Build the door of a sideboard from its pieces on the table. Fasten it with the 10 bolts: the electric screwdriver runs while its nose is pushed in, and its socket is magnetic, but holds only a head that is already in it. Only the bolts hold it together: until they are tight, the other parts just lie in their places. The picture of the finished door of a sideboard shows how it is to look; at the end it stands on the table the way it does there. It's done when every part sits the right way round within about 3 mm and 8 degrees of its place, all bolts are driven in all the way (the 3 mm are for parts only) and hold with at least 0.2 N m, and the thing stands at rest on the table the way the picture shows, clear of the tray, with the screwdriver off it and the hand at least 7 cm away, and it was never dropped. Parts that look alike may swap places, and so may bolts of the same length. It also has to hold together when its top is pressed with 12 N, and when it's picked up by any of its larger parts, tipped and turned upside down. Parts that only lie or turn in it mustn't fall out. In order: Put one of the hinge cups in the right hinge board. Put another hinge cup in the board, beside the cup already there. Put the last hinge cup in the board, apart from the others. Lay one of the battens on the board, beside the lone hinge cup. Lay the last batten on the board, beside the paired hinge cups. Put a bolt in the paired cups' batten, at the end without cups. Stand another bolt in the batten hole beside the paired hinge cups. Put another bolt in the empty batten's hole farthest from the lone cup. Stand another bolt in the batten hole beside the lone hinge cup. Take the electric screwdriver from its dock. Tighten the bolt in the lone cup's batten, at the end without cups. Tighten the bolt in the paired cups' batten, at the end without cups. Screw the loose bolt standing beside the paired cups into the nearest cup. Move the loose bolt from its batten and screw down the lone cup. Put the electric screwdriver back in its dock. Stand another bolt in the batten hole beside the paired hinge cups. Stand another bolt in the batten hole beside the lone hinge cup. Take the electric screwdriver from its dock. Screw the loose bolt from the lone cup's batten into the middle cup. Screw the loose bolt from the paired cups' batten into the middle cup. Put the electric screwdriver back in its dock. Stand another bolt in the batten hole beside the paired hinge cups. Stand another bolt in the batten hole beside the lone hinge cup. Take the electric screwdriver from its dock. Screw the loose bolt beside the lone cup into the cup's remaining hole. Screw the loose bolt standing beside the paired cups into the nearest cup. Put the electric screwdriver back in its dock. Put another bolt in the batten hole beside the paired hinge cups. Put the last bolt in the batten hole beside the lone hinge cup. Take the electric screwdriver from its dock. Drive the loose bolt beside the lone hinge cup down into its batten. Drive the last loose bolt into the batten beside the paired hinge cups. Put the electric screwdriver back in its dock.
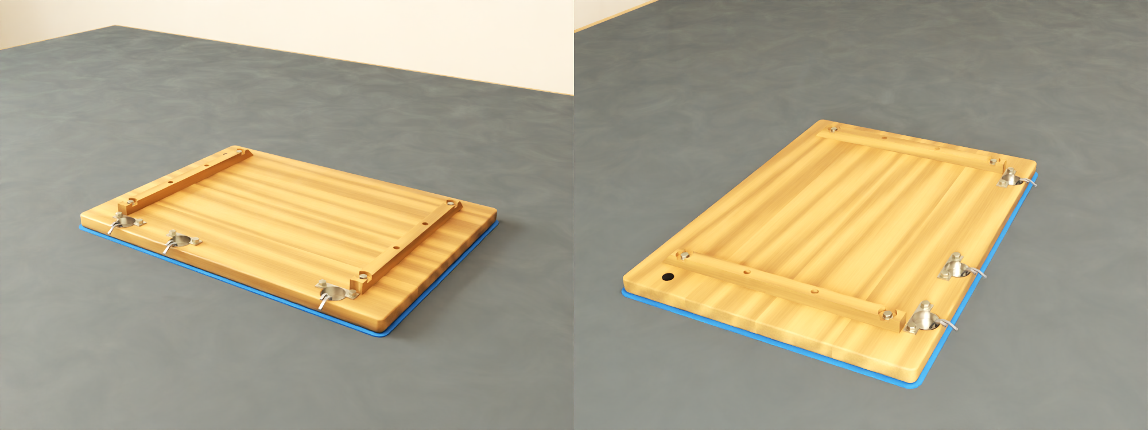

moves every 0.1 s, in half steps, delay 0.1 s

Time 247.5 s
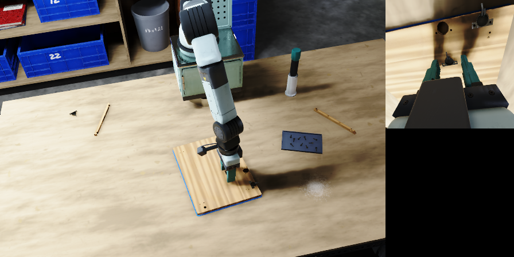C545 R513788476499600500530500405046e495658510

R500500500500500500467
hold
hold
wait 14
R502492500
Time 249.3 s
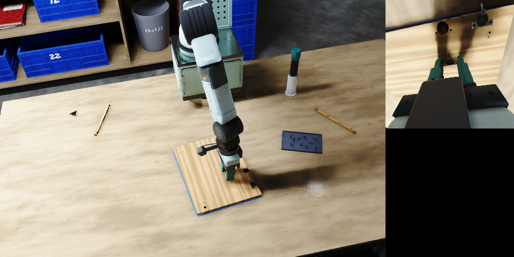C545 R513788476500600500530500405033e494658510

R504482499
R511472504
R522466507499500502500
R538464514499500504500
